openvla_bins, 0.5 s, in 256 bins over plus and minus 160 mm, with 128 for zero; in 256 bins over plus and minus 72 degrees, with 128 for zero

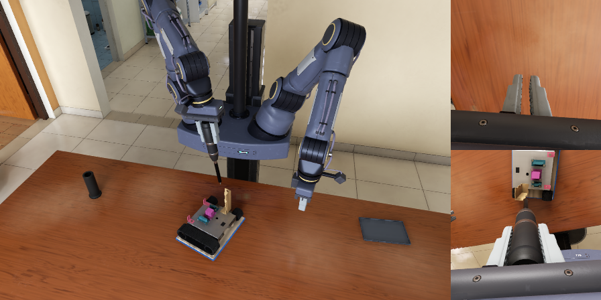R -45 -36 964, 17 81 57, -89 -13 44, 32. L 247 174 1029, 1 78 63, -40 58 -71, 9. Base. Camera 915, -1 -78 -62

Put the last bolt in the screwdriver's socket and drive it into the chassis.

115 173 163 132 106 128 0 128 128 128 128 128 128 22 128 128 128
